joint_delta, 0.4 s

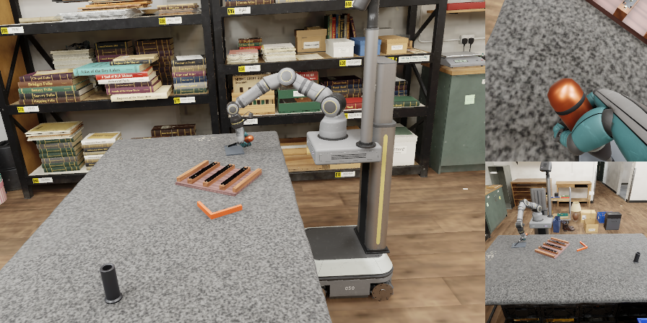R joints 29 55 28 73 -24 71 -54, 476 -111 40, -51 -47 -72, 30 68 -67, 0, tips 13 33 102, 17 39 104, 4 34 101. Torso joints 496. Base. Camera 463 1945 743, 2 -93 -36, -100 0 -6

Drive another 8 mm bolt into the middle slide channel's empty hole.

R498512496490501503505500t506519492i498479487m500498499 B500500500
